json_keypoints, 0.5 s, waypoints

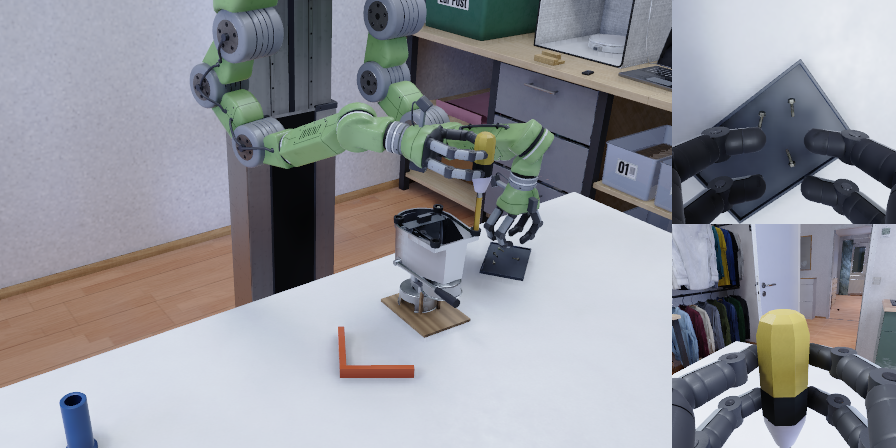R 614 -21 1105, 89 45 -6, 45 -89 0, 26, tips 18 -21 146, 18 21 145, -18 21 146, -18 -21 145. L 481 241 802, -9 1 -100, 6 100 0, 24, tips 18 20 131, 18 -20 131, -18 -20 130, -18 20 130. Base. Camera 1478 -949 1597, -73 51 -45, 57 82 1
{"right": {"points": [506.7, -74.9, 1112.0, 603.2, -0.2, 1104.6, 624.0, -41.4, 1104.6], "thumb": [18.2, -20.8, 145.6], "index": [18.4, 21.3, 145.4], "middle": [-18.4, 21.0, 145.7], "ring": [-18.4, -21.2, 145.5]}, "left": {"points": [491.5, 240.2, 921.0, 482.0, 263.2, 801.6, 479.5, 219.4, 801.4], "thumb": [18.4, 20.2, 130.7], "index": [18.4, -19.7, 130.7], "middle": [-18.4, -20.0, 130.4], "ring": [-18.4, 20.0, 130.4]}, "base": [0.0, 0.0, 0.000]}

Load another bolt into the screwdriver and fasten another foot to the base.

{"right": {"points": [506.9, -75.2, 1106.4, 606.8, -7.2, 1098.3, 620.8, -35.1, 1098.2], "thumb": [18.1, 12.1, 127.7], "index": [17.4, -23.7, 117.4], "middle": [-19.4, -25.0, 116.7], "ring": [-19.4, 22.8, 119.4]}, "left": {"points": [491.8, 240.2, 920.8, 482.3, 263.0, 801.4, 479.8, 219.5, 801.2], "thumb": [18.4, 19.6, 130.4], "index": [18.4, -20.4, 130.0], "middle": [-18.4, -19.4, 130.4], "ring": [-18.4, 19.4, 130.4]}, "base": [-0.1, 0.1, 0.000]}
